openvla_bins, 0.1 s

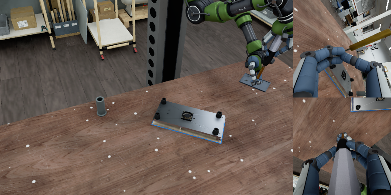R 502 -181 1044, -8 69 72, -95 -27 15, 19, tips 0 -18 145, 12 17 146, -12 20 146. L 482 -69 1163, -23 79 -56, -54 -58 -60, 0, tips 0 4 129, 12 -4 130, -12 -4 131. Base. Camera 1683, 2 -73 -68

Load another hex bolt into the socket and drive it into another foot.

128 126 125 128 128 128 9 128 128 128 128 128 128 128 128 128 128 128 128 128 128 128 0 128 128 128 128 128 128 128 128 128 128 128 128
